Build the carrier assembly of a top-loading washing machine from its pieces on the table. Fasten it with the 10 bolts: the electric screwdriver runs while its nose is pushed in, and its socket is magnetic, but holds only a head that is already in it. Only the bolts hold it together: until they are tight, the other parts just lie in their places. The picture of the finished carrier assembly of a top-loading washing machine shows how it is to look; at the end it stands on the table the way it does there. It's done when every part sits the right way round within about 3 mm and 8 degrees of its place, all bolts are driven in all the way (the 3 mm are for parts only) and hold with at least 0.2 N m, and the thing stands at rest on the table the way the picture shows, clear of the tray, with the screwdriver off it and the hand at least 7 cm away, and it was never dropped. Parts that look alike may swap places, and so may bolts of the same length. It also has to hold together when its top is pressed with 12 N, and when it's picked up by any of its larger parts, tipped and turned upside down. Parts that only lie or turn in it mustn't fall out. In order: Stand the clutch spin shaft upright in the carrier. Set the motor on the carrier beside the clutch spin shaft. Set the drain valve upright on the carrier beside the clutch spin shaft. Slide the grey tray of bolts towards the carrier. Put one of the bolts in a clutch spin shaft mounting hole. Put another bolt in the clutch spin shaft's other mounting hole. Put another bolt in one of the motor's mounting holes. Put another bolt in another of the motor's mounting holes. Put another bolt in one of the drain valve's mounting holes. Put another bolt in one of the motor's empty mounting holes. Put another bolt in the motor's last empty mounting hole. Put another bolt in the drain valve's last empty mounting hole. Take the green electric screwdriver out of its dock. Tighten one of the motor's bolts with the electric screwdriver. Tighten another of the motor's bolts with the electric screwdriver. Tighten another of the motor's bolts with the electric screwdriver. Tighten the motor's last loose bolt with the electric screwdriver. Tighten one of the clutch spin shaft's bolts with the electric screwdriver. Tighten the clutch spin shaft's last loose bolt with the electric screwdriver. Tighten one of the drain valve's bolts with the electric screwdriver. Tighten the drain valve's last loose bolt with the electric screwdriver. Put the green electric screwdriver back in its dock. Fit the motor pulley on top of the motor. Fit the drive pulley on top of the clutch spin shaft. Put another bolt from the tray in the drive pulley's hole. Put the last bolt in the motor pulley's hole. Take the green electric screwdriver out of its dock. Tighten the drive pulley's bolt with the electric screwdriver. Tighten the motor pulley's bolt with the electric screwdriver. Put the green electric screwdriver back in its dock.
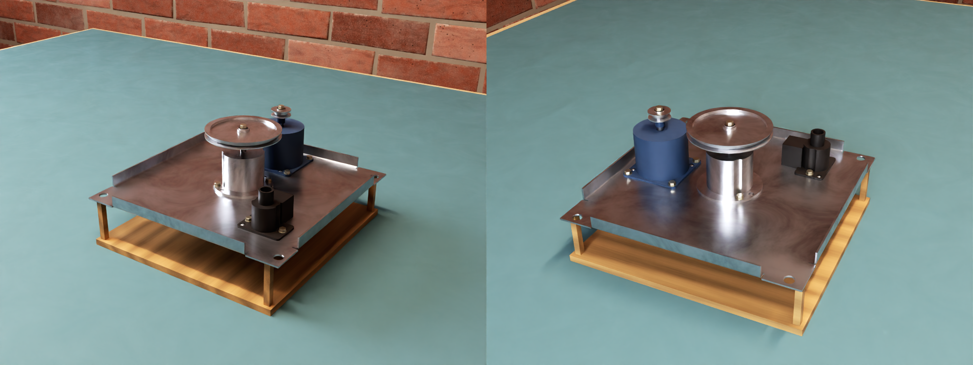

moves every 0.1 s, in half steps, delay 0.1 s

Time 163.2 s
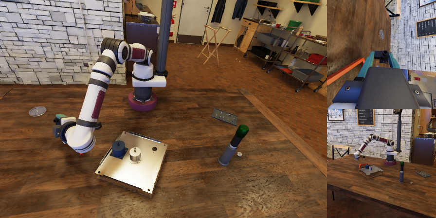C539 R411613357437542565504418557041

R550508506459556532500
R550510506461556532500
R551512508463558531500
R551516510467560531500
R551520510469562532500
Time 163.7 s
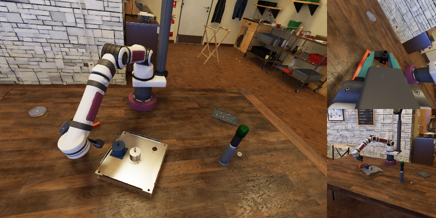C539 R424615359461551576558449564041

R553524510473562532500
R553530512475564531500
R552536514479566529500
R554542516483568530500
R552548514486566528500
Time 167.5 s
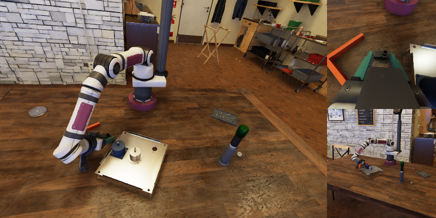C539 R448638364513564575599500483050

hold
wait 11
R500500502496500499500
R500500502492500501500
R500500502485500504500
R500502500479500505500
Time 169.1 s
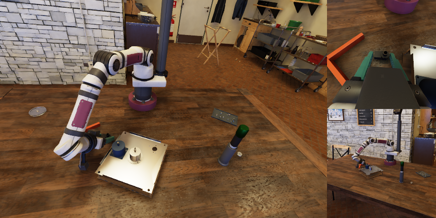C539 R448638365513569571599500483050

R500502500473500504500
R502502498473500504500
R502500498481500503500
R500500500490500502500
R500500500
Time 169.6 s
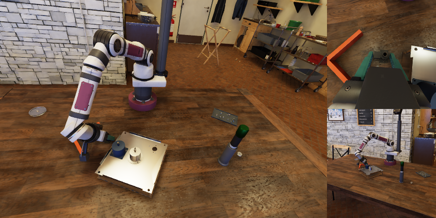C539 R449639365510582557599500483050

R500500500498500500500
R500500500
hold
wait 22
R500500500500500500460
R500500500500500500460
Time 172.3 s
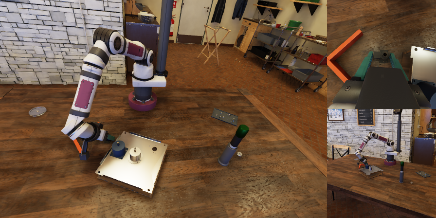C539 R449639365510582556599500483050

R500500500500500500460
R500500500500500500460
R500500500500500500490
R500500500500500500490
R500500500500500500490
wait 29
R500498500
R500494500
R500482498
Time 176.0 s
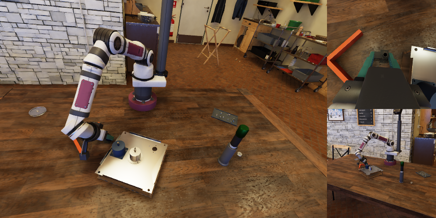C539 R449639365510582556599500483041

R503466496
R511448492
R523432485500502500500
R536422477498502500500
R547420471498504500500
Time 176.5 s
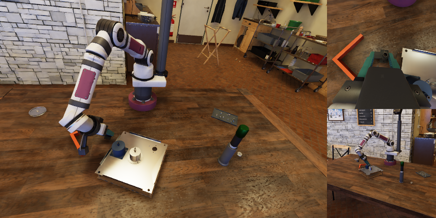C539 R452626362510583555598500482041

R560428465498504500500
R568436464500506500500
R577448463500506500500
R585460463498508498500
R592478468500508498500
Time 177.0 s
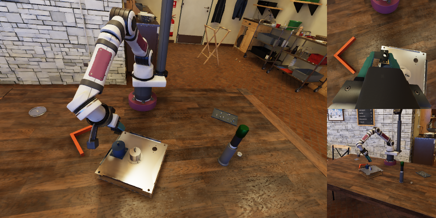C539 R469609353511584553598501479041

R597494475501508496500
R594516482503506496500
R589538487503506496500
R578554492502506498500
R566562492502506498500
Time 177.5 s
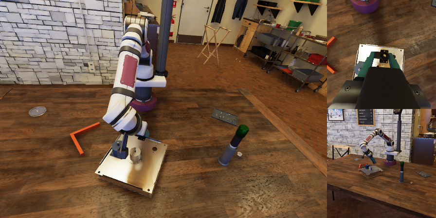C539 R493612347515583554597500474041

R545560495
R525550498
R512534502
R504518501
R500506500
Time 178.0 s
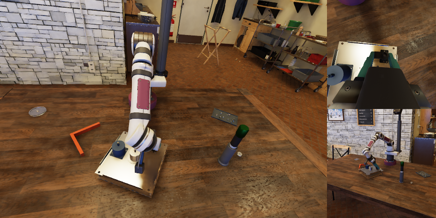C539 R502624347516582555596500472041

hold
hold
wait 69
R500504500
R500508500500502500500
R500510500
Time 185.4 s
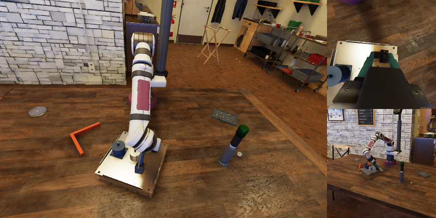C539 R502625347516582555596500472041

R500510500
R500508500
R500506500
hold
hold
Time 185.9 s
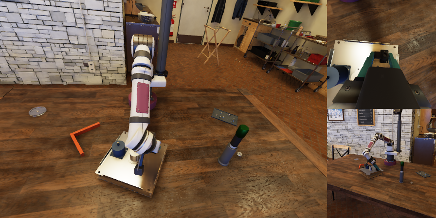C539 R502627347517582555596500471041

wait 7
R500502500500500500514
R500502500500500500509
hold
hold
hold
hold
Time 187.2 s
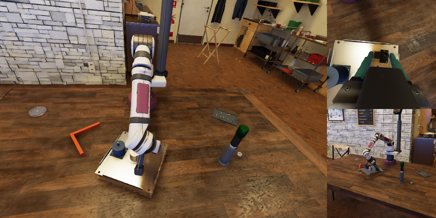C539 R502627347517582555596500471050

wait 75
R500498498
R498496498
R499488496
R497476491500498500500
R502462488498492498500
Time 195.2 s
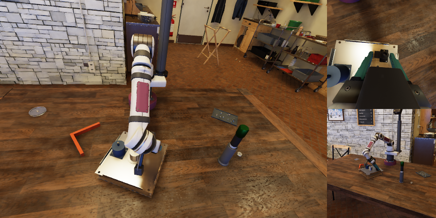C539 R501624346516582555596500472050

R514450488495482493500
R530440492492468487500
R547434497489454482500
R561432501487444478511
R570436507488438474500
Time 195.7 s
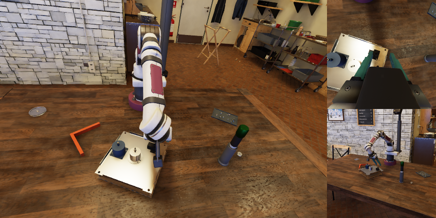C539 R510608344509585551599486505050

R571444511488434474500
R571452513490432474500
R573460515492432474500
R574468518492434474500
R574476520492434474500
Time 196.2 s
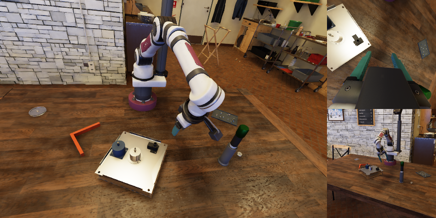C539 R530596347499590545571469563061

R570482521492432474500
R569486525493432477500
R568488529495432477500
R568492531495432477500
R569496535495430477500
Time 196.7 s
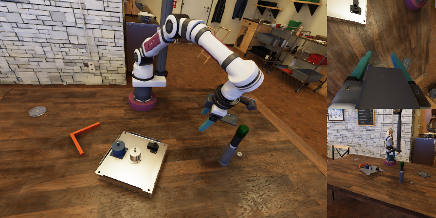C539 R549592354492593535511466593061

R571500537495430479500
R567504537495432479500
R565508540497430479500
R564510544499430482500
R563512548497430483500
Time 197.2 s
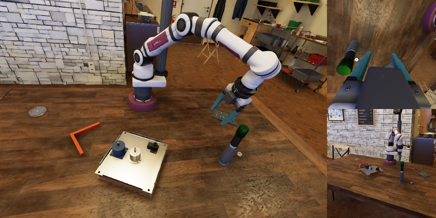C539 R565594363489596526452472583061

R561514552497430483500
R560514554498430484500
R558514556498430484500
R556518557498428484500
R554524559498428486500
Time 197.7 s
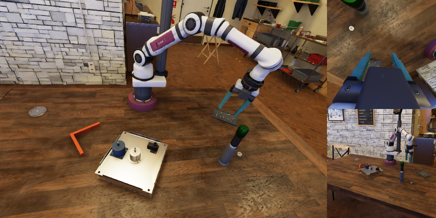C539 R583598379490598515405485529061

R553530561498428488500
R551536565498428488500
R548542570498430488500
R546550572498430488500
R542556571498430490500
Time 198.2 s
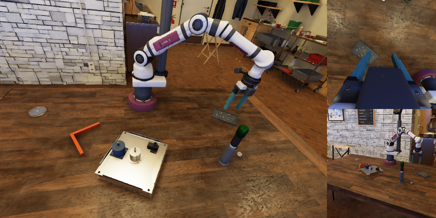C539 R597608398493600506407496464061

R539562573498432490500
R536566570498434490500
R530570565499438492500
R526568557499448494500
R520556544499462494500
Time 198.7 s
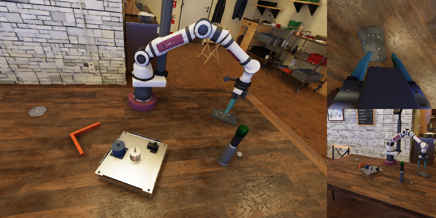C539 R605624414497600501439499421061

R512540528499476494500
R506524515501488496500
R501510504500496498500
R500504500
R500502500500500500500
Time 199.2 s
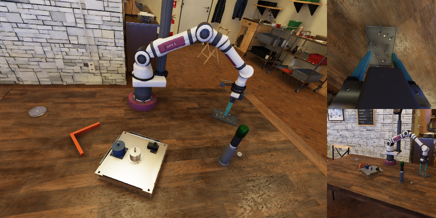C539 R607632420500600500453500412061

R500500500
hold
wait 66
R500504500
R502508498500498500500
R504516499500496500500
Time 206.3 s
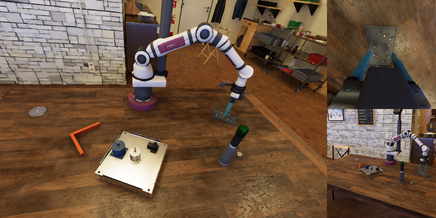C539 R608633420500600500453500412061

R506524501500494500500
R506526503500494500500
R504526503500496500500
R502524500
R502520500
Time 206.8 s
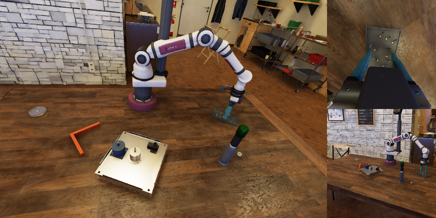C539 R609639420500600500457500410061

R502512500
R500506500
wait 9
R500502500
R500500500500500500515
hold
hold
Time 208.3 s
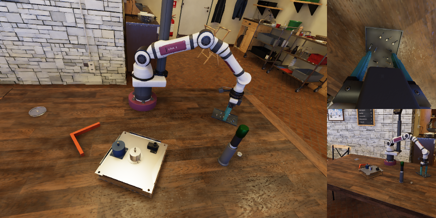C539 R609641420500600500457500410061

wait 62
R498498500
hold
R498496500
R500494500
R500492500
R499488496
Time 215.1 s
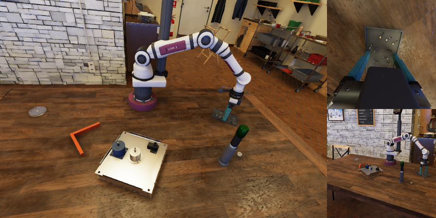C539 R609641420500600500457500410070

R495488491500502500500
R488490484500506500500
R482490473500510500500
R475492464500512500500
R468494459500514500500
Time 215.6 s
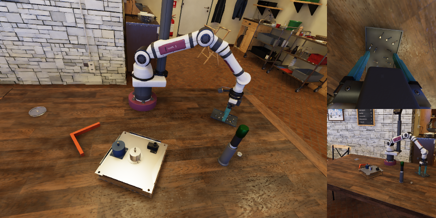C539 R606640416500600500453500412070

R462492456500514500500
R460492459500514500500
R461494462500516500500
R459494461500516502500
R459494463500514502500
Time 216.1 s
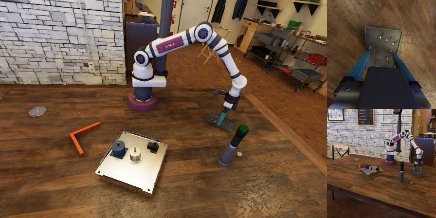C539 R596639404501600500440501420070

R459492465500514500500
R459494465500516500500
R457496465500516502500
R455496467500516502500
R452494470500516502500
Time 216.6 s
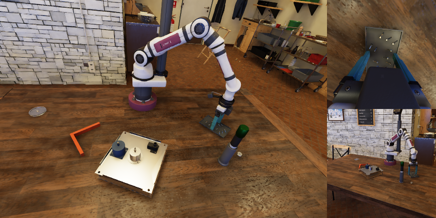C539 R584639395500600500429500429070

R452494470500516500500
R452496472500516500500
R451496474500518502500
R451496474500518502500
R449494474500516502500
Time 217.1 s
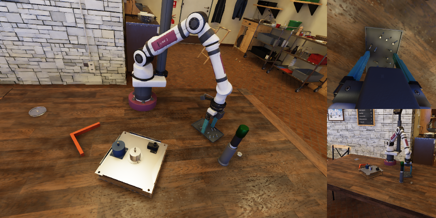C539 R571639387500600500419500442070

R447494478500516502500
R448494482500518500500
R448496484500518500500
R448496486502518502500
R448496486502518502500
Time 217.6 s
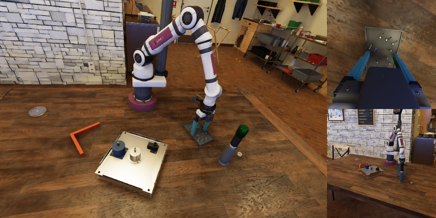C539 R557639381501600500410501455070

R448496486500518502500
R447496490500518500500
R447494492500518500500
R445494491500520502500
R444494493500520502500
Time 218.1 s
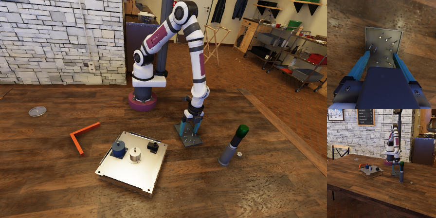C539 R543639378501600500404501472070

R444496495500520500500
R448496498500518500500
R451496503502516502500
R459498504502514502500
R471500502500510502500
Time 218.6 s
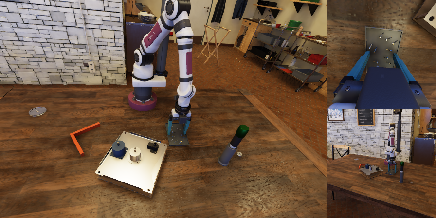C539 R530639377501600500401501487070

R484500502500506500500
R492500501
R496500499
R500500500
hold
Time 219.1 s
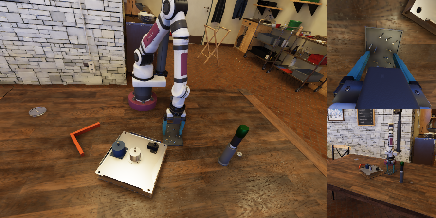C539 R525641377500600500400500493070

R502500500
hold
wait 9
R502500500500500500490
hold
hold
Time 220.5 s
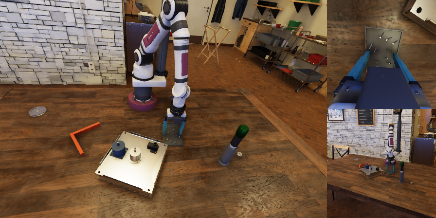C539 R525641377500600500400500493070

hold
R500498500
R500494500
R500486500
R500472500500500500504
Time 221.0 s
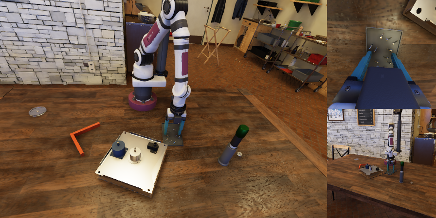C539 R526639377500600500400500493060

R500464498
R500466498
R498474500
R498488500500500500504
R500498500500500500504
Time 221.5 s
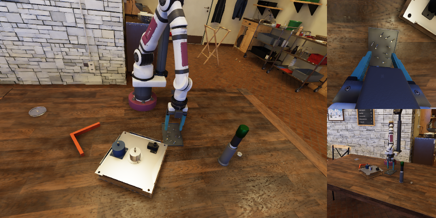C539 R526632377500600500400500493060

R502500500500500500504
hold
R500500500500500500497
hold
hold
hold
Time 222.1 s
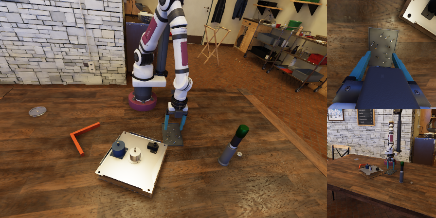C539 R526632377500600500400500493063

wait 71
R500500500500498500460
R500498500502496502460
R502498502501490506460
R503494509502478512460
R504490513503464519474
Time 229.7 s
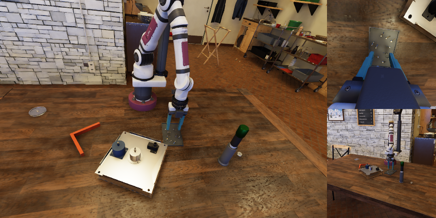C539 R526631378497600500401497487031

R506488513506454525500
R504490515509446532500
R504492515511444534500
R504494515513442534500
R506496515515444533500
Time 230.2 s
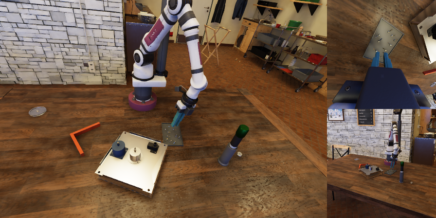C539 R527629382470596500421476443012

R506500515517446533500
R506502515521448536500
R506504515523448536500
R505506517525450536500
R505508517527452537500
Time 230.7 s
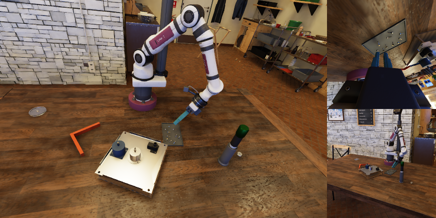C539 R529629386445583495463471412012

R506512515529454537500
R506516515531456537500
R504516515527462533500
R502516512522472526500
R501510508516482517500
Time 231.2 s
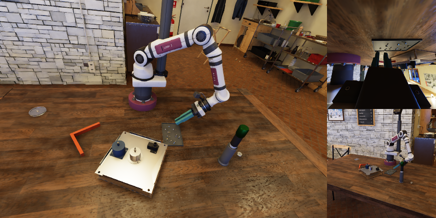C539 R530633391422562486513494401012

R501506504509492509500
hold
hold
hold
hold
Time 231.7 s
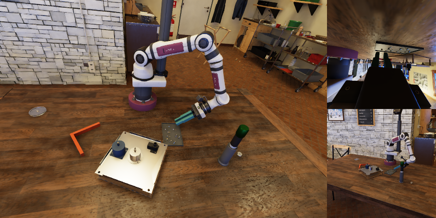C539 R530634392419557485518500402012

hold
hold
hold
hold
hold
R500500500500498500500
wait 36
R498500500
R490502496
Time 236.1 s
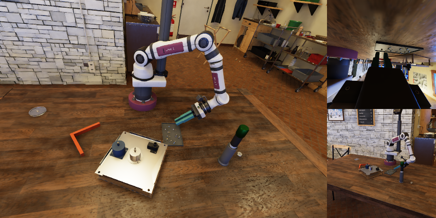C539 R530634392420557485519500402012

R479506495
R467510493
R462512494500498500500
R468514495
R479516495
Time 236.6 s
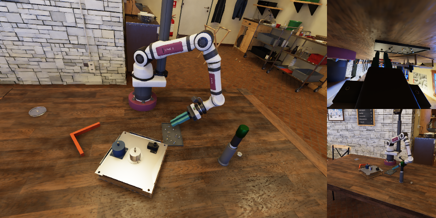C539 R524636391420557484520500402012

R488516496
R496512499
R500506500
R500502500
R500500500500500500488
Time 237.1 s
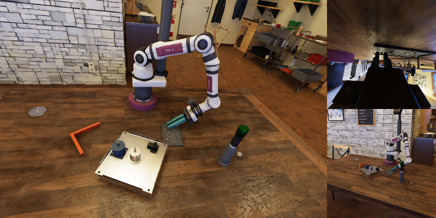C539 R521639390420557484520500402012

hold
hold
hold
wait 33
R500496500
R500486498496504497500
